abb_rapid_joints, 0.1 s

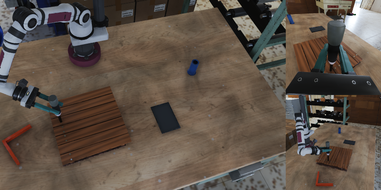R joints 55 53 86 26 109 2, 391 -183 175, 51 80 -31, 85 -53 0, 29. Camera 1003 -117 1210, -47 24 -85, 32 94 8
MoveAbsJ [54.7,53.4,86.3,26.0,109.1,1.7], vmax, fine, tool0;
g_MoveTo 29.0;

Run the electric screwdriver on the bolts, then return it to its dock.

MoveAbsJ [54.7,53.5,86.2,26.1,109.0,1.6], vmax, fine, tool0;
g_MoveTo 0.4;
